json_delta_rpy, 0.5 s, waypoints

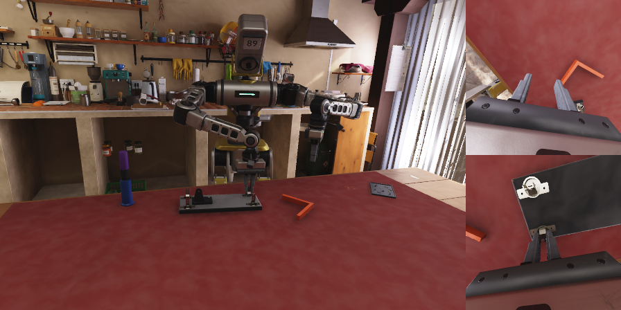R 421 -7 807, 0 0 -100, 12 -99 0, 12. L 379 261 933, 0 0 -100, 90 -43 0, 46. Base. Camera 1499 -141 1274, -96 6 -29, 5 100 3

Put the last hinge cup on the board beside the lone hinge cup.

{"right": {"position": {"x": -0.1, "y": -0.1, "z": -2.2}, "rotation": {"roll": 0.1, "pitch": 0.0, "yaw": 0.0}, "grip": 0.24}, "left": {"position": {"x": 0.0, "y": -0.1, "z": 0.1}}, "base": {"forward": -0.2, "left": 0.0, "turn_left": 0.0}}
